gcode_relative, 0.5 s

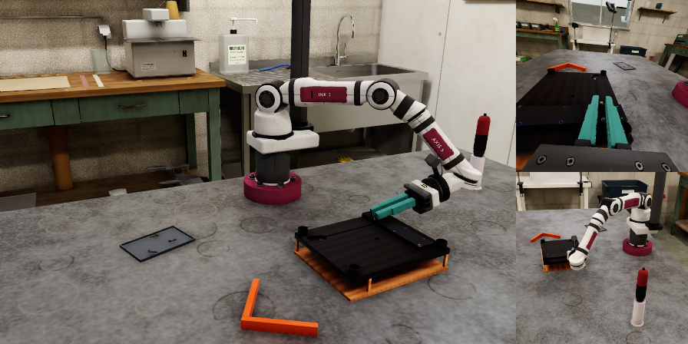R 369 102 77, -7 -97 -25, -100 8 0, 12. Camera 1182 -538 537, -87 36 -34, 38 92 0

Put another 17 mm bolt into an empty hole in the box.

G91 G1 X-0.2 Y-0.9 Z14.4
